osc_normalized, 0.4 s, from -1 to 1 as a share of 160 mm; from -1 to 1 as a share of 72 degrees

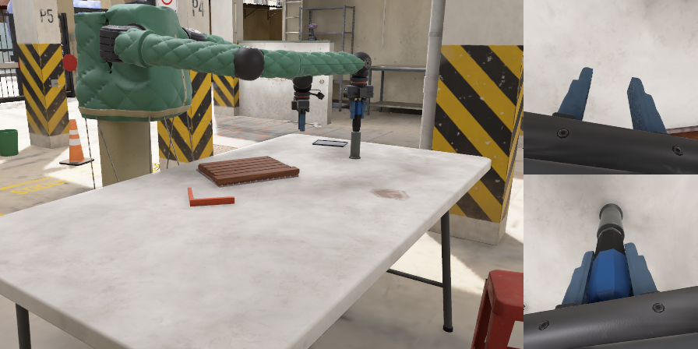R 901 207 176, 0 -1 -100, 76 65 -1, 31. L 662 209 110, 0 0 -100, 48 -87 0, 40. Base. Camera 1387 -1719 470, -41 87 -27, 90 43 0

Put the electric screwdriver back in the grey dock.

[0.001, -0.002, 0.007, 0.000, 0.000, 0.000, -0.02, 0.000, 0.000, 0.000, 0.000, 0.000, 0.000, 0.27, 0.000, 0.000, 0.000]
